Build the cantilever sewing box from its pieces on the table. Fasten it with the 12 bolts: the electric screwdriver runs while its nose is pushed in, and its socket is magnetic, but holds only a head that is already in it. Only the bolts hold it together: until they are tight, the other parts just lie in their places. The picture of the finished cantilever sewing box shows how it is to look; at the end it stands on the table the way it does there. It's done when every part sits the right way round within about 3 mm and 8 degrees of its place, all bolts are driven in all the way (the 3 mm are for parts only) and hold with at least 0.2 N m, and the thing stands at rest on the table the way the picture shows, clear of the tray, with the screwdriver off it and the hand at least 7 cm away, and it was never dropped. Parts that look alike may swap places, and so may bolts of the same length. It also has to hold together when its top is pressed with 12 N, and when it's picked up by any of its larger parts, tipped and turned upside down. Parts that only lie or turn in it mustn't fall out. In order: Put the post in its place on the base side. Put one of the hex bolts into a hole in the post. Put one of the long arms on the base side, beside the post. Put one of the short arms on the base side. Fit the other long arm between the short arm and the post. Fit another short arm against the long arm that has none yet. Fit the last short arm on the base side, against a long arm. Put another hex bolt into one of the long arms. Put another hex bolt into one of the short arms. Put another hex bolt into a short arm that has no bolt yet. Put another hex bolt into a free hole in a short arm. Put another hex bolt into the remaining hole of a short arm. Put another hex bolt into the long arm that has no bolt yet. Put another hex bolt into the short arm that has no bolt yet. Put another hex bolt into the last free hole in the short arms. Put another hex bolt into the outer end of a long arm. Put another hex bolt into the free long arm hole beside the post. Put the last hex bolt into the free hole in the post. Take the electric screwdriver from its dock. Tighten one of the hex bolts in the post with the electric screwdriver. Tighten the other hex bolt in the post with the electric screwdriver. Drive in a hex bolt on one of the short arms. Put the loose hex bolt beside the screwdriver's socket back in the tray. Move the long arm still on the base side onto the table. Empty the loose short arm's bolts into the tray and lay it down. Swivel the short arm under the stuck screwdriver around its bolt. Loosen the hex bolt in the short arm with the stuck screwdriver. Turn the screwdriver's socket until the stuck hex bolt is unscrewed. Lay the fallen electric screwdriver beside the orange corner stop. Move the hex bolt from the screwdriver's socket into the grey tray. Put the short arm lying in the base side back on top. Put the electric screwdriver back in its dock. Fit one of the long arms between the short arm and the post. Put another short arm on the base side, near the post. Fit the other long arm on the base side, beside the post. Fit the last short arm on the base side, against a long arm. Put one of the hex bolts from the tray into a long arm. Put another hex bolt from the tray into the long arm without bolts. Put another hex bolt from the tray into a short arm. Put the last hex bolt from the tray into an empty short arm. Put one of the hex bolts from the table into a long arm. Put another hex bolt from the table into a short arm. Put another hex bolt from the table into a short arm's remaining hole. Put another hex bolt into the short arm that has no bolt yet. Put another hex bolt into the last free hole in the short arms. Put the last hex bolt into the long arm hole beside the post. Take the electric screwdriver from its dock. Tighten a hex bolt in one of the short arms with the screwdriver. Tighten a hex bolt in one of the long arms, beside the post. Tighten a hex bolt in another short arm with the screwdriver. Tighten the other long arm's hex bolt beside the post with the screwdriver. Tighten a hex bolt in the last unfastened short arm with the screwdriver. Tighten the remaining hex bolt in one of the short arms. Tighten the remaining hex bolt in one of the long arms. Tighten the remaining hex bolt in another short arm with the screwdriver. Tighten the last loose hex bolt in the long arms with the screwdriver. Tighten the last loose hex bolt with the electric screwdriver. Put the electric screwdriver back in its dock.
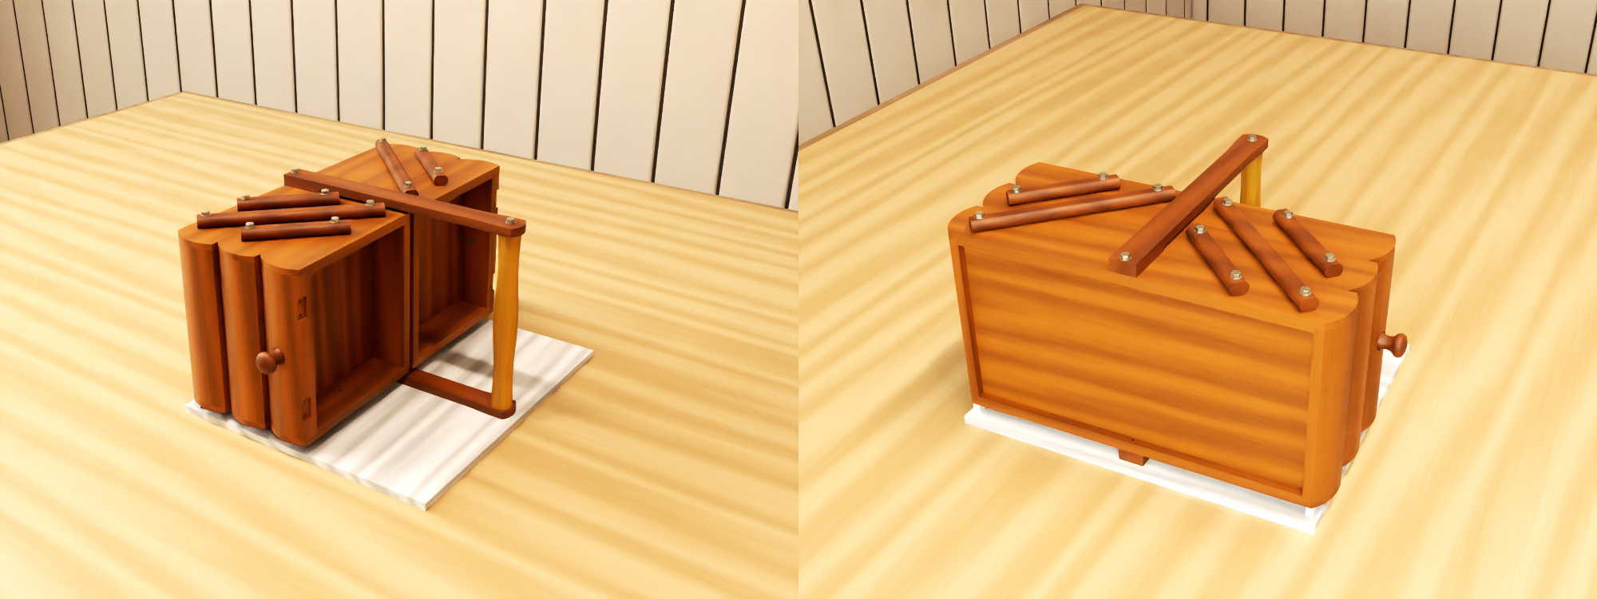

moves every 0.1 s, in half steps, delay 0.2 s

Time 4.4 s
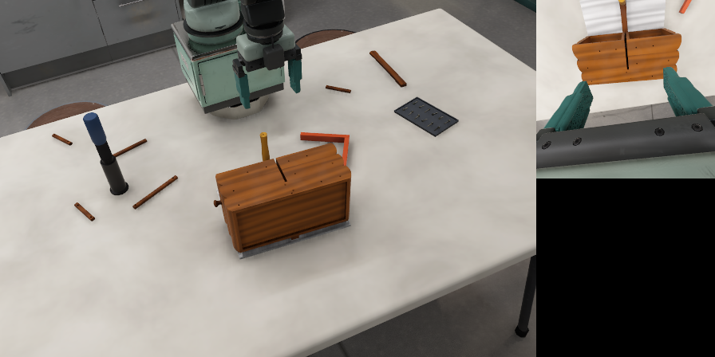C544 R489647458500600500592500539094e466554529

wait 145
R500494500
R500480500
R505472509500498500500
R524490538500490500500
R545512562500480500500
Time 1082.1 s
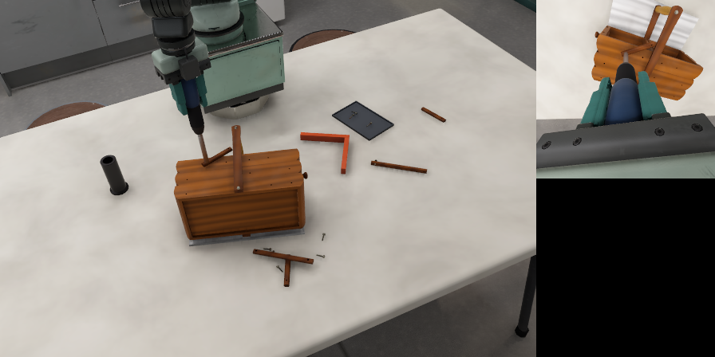C544 R449654463503600496585500553034e453551534

R503508503501500499500
R504510504
hold
R503512503503500500500
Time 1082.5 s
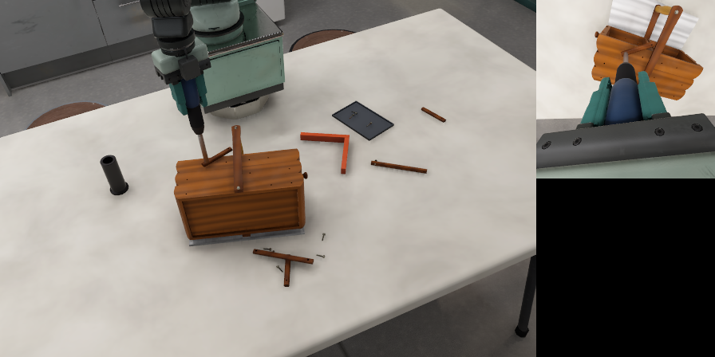C544 R450654463502600495585501553034e453550534

hold
hold
hold
hold
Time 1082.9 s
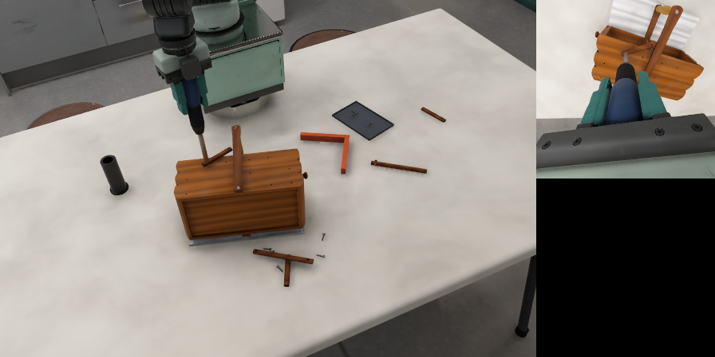C544 R450654463502600495585501553034e453550534

hold
hold
hold
hold
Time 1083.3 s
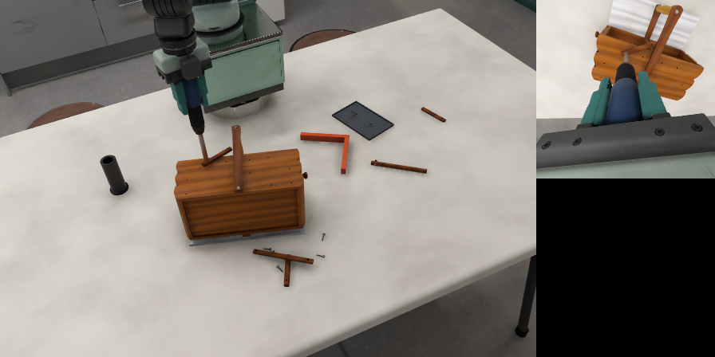C544 R450654463502600495585501553034e453550534

hold
hold
hold
hold
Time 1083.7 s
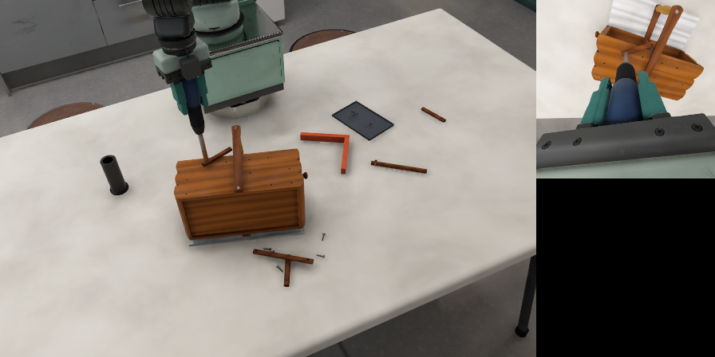C544 R450654463502600495585501553034e453550534

hold
hold
hold
hold
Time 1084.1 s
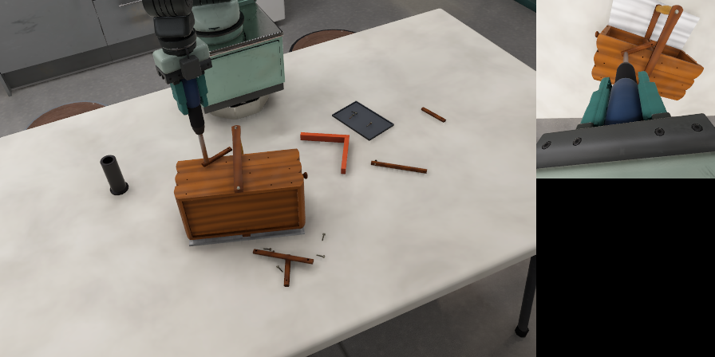C544 R450654463502600495585501553034e453550534

R501516504
R503518503501500501500
R504522504500500503500
R504522504498498504500
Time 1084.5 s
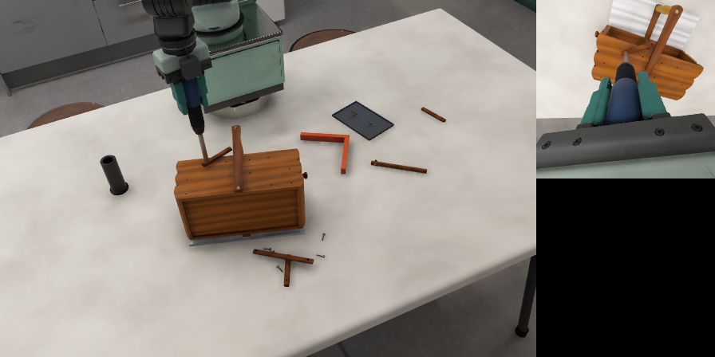C544 R450654463502600495585501553034e453550534

R504522504497498506500
R505522506496500507500
R503522506496500507500
R503522503497500508500
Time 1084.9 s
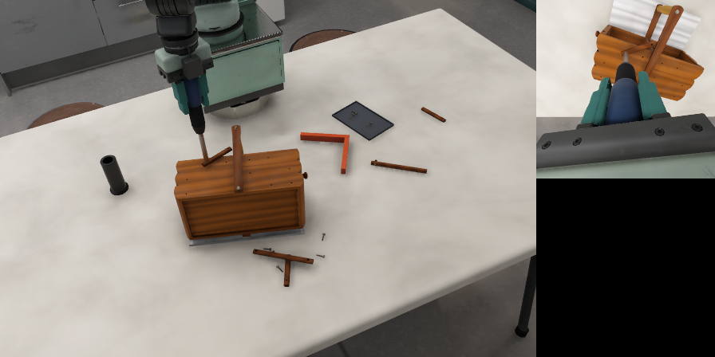C544 R450654463501600494584503554034e454550535

R501522504
hold
hold
hold
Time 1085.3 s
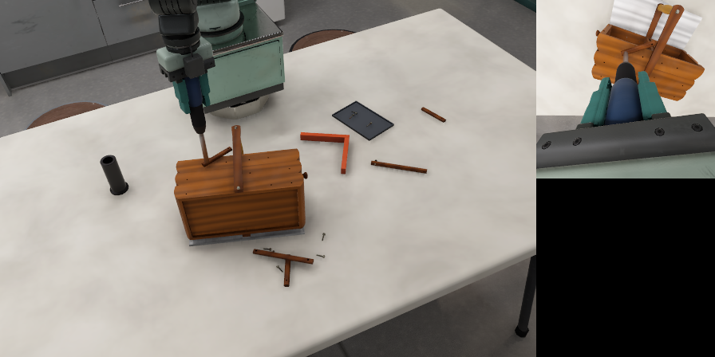C544 R451654464500600493584504554034e454550535

hold
hold
hold
hold
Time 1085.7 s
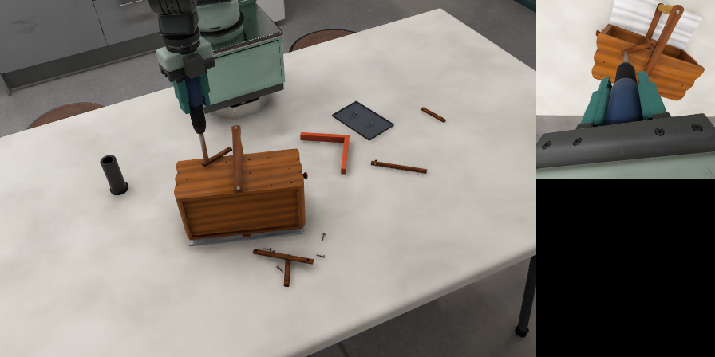C544 R451654464500600493584504554034e454550535

hold
hold
hold
hold
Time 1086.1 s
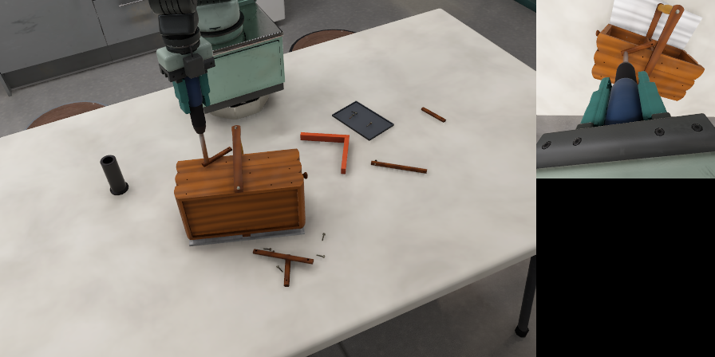C544 R451654464500600493584504554034e454550535

hold
hold
hold
hold
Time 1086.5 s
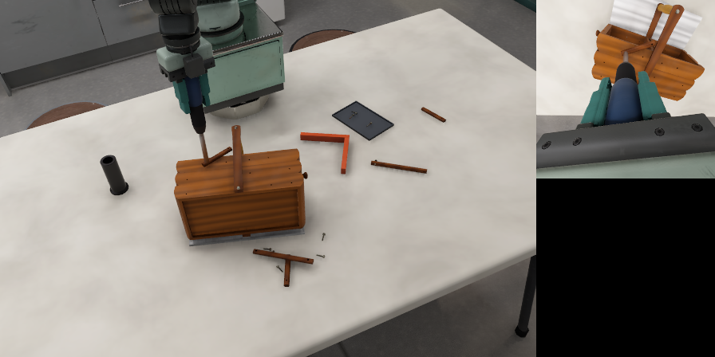C544 R451654464500600493584504554034e454550535

hold
hold
R501524504
hold
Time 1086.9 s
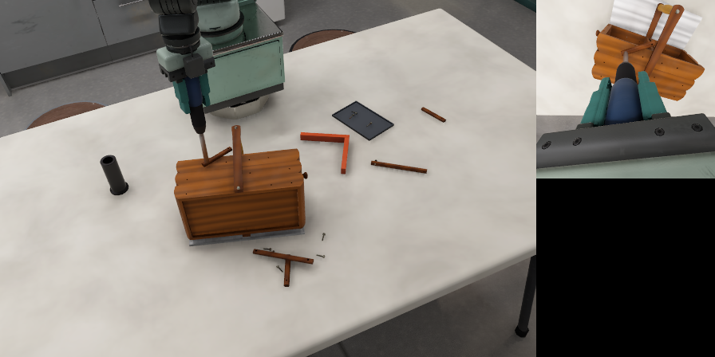C544 R451654464500600493584504554034e454550535

R504522504497500508500
hold
R503522506494500508500
R504522507
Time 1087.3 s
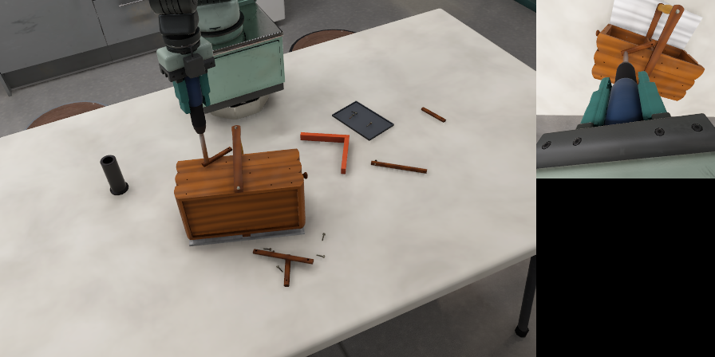C544 R451654464499600493584505554034e454550536

hold
R504524504
R504522504
hold
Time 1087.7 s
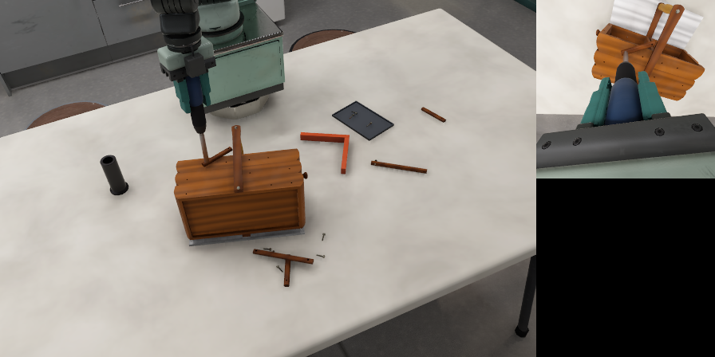C544 R451654464499600492584505554034e454550536

hold
hold
hold
hold
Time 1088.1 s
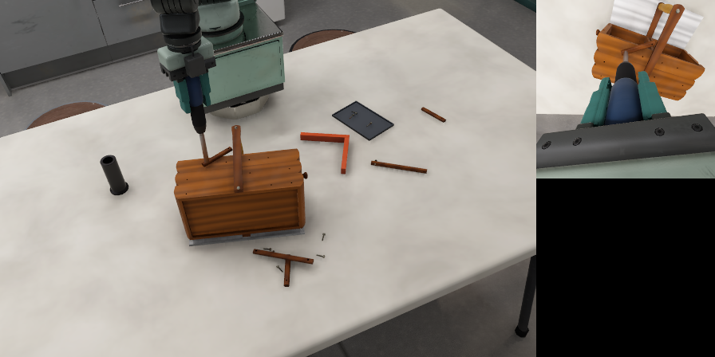C544 R451654464499600492584505554034e454550536

hold
hold
hold
hold
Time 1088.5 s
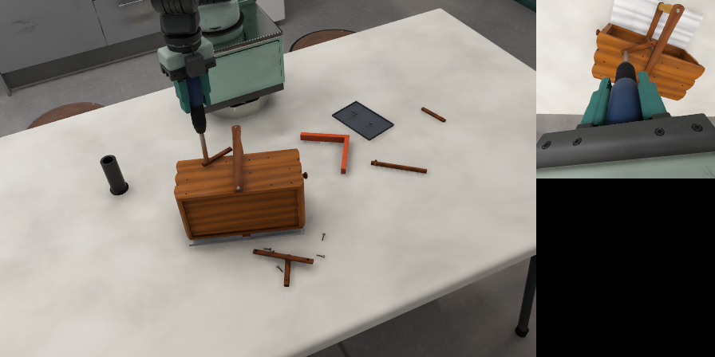C544 R451654464499600492584505554034e454550536

Re503502497
R503524506
hold
hold
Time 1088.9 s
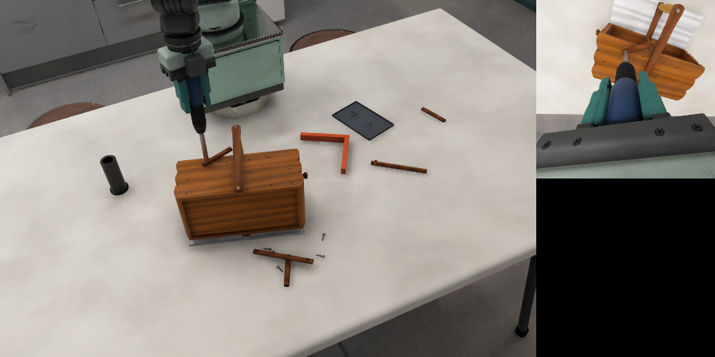C544 R451654464499600492584505554034e453550536

hold
hold
hold
R504522507495500510500
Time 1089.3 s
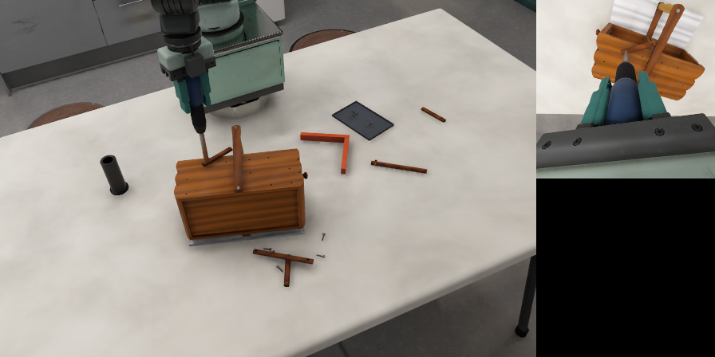C544 R451654464499600492584505554034e453550536

hold
hold
R505524506497500511500
R505524506495500513500
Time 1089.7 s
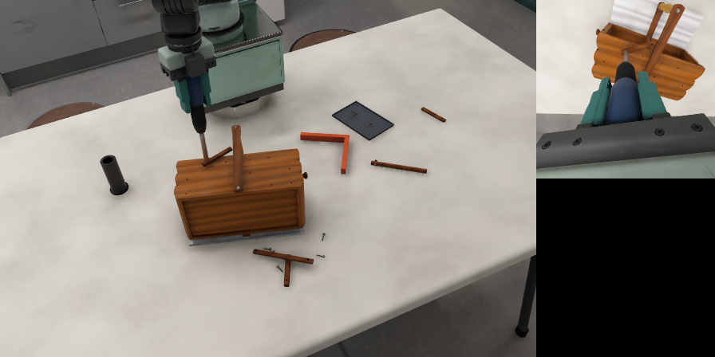C544 R451654464499600491584505554034e453550536

R504522507495500513500
R505522506
R505522506494500514500
hold
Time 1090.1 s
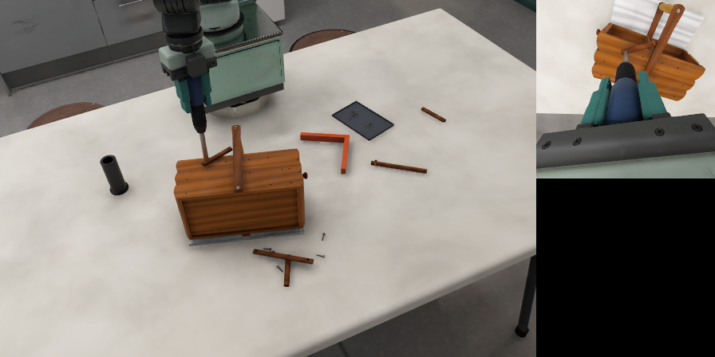C544 R451654464498600491584506554034e454550536

R504524507
R503524506
hold
hold
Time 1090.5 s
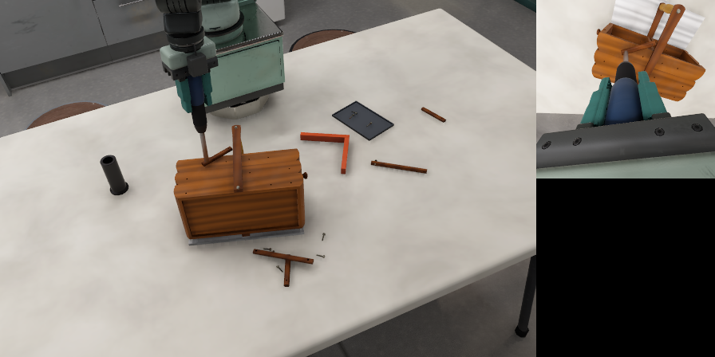C544 R451654464498600491584507554034e454549537

hold
R504522504
hold
hold
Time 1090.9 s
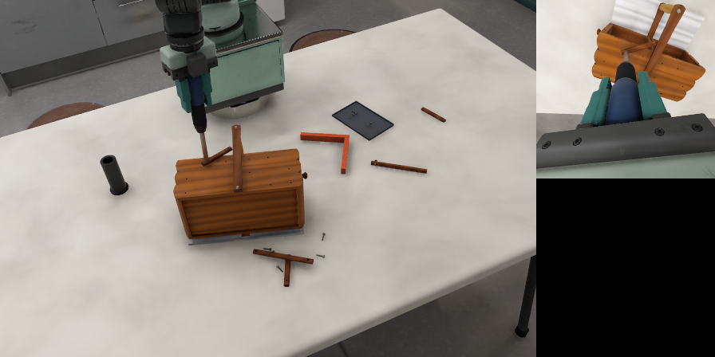C544 R451654464498600491584507554034e454549537

hold
hold
hold
hold
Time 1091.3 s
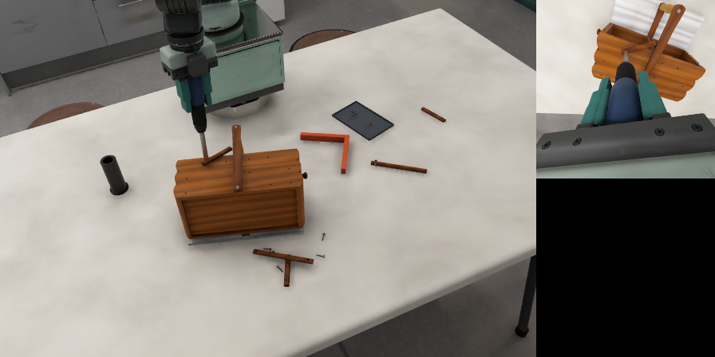C544 R451654464498600491584507554034e454549537

hold
hold
hold
hold
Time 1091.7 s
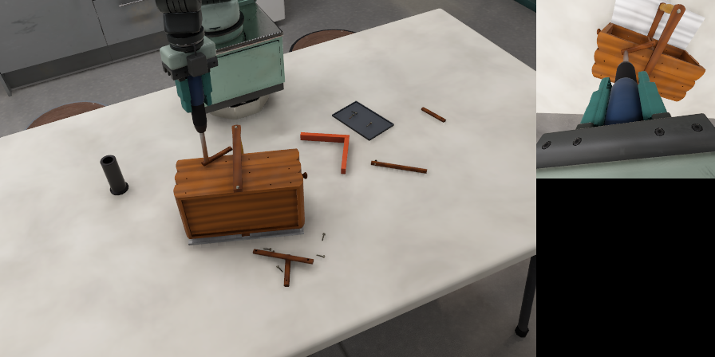C544 R451654464498600491584507554034e454549537

hold
hold
hold
hold
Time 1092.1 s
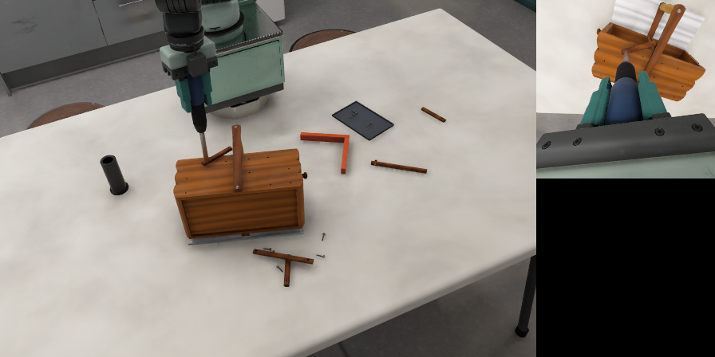C544 R451654464498600491584507554034e454549537

hold
hold
hold
hold
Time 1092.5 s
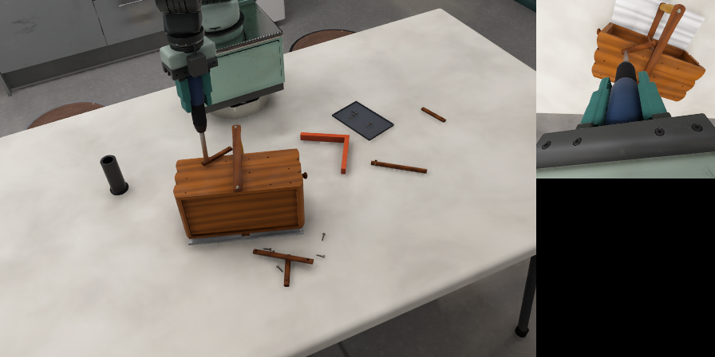C544 R451654464498600491584507554034e454549537

R504522504
hold
hold
hold
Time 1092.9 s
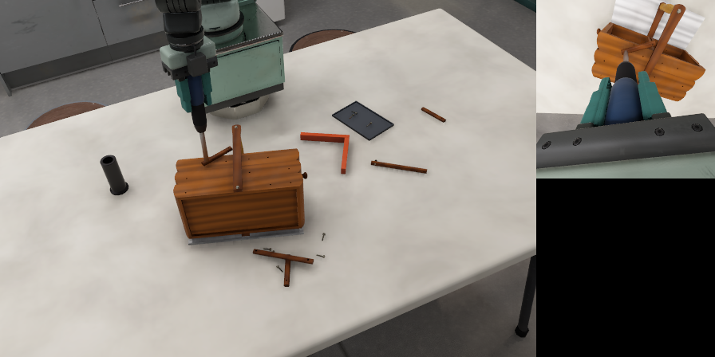C544 R451654464498600491584507554034e454549537

hold
hold
hold
hold
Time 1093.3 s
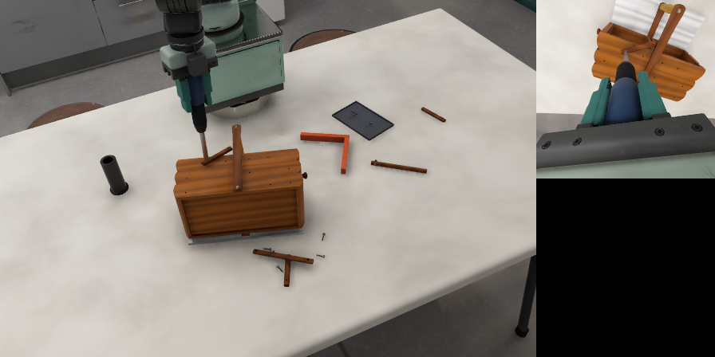C544 R451654464498600491584507554034e454549537

hold
hold
hold
hold
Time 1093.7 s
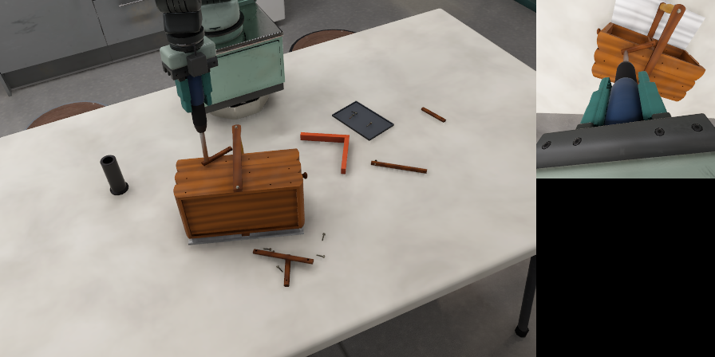C544 R451654464498600491584507554034e454549537

hold
hold
R503520503495500510500
R503518503
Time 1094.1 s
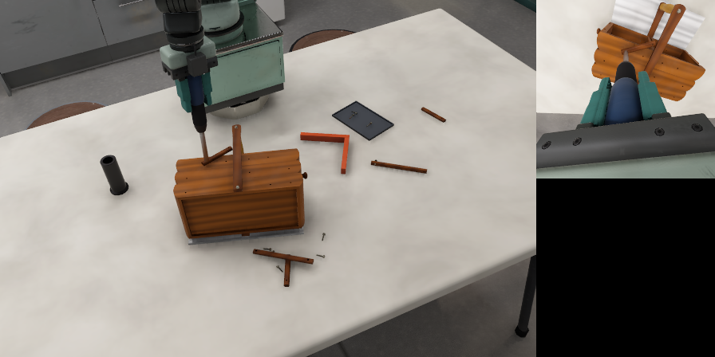C544 R451654464498600491584507554034e454549537

R503518503497500508500
R501518501500500506500
R501518501501500504500
R501518501501500504500
